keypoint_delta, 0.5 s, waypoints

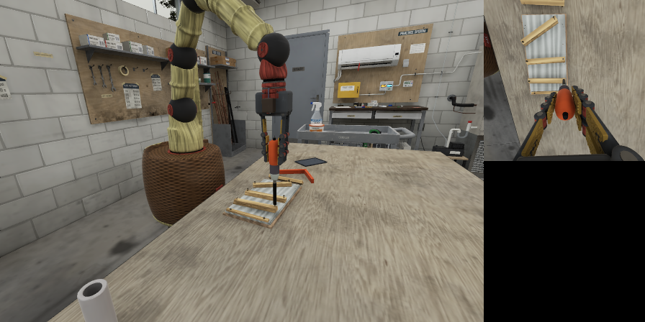R 89 176 613, 2 100 0, 87 -2 -49, 33. Base. Camera 1141, -1 29 96, 100 3 0

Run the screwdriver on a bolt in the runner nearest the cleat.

R502502503527499482469500515 B500500500
